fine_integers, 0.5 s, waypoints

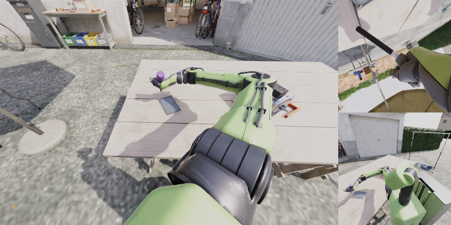R 543 -409 186, 95 21 23, -7 87 -49, 0, tips 25 60 120, 16 60 124, 6 38 71, -9 35 65. Base. Head -48 50. Camera 102 -58 535, 43 -48 -77, -74 -67 0
54262,-40899,18564,-4929,12471,-2648,0,2459,6034,11952,1574,5976,12392,624,3819,7114,-947,3457,6474,0,0,0,-8376,8710

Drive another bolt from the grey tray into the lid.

56277,-42836,15986,-1640,15266,-2893,0,1561,8426,10356,2135,3260,11043,635,3841,6769,-904,3678,6078,4,0,4,-8361,8719
